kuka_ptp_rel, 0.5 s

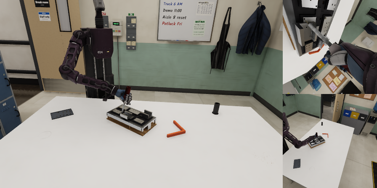R joints 49 30 -80 87 36 -12 -80, 570 29 176, 94 26 -24, -34 87 -37, 0, tips 31 55 85, 16 28 62, 5 27 62, -7 23 59, -18 23 58. Torso joints 774. Base. Camera 1461 -366 671, -81 43 -41, 46 89 2

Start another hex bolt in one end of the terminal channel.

PTP_REL {A1 -0.45, A2 -0.13, A3 -0.07, A4 -0.52, A5 -0.24, A6 0.56, A7 -0.15}
SET_index({index_x -1.7, index_y 0.0, index_z -1.0})
